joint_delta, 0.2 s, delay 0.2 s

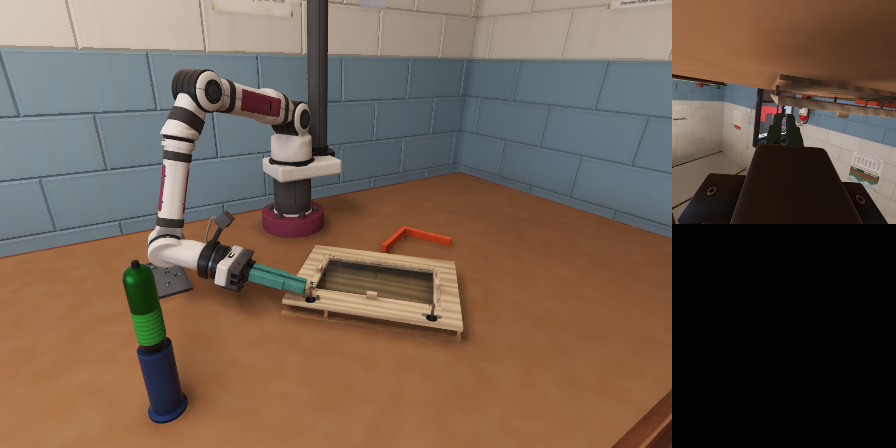R joints 58 69 92 36 100 -15, 363 -159 59, 59 77 -24, -80 60 -4, 6. Camera 873 -397 426, -78 48 -40, 52 86 2

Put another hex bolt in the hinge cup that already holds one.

R500506498504495499494
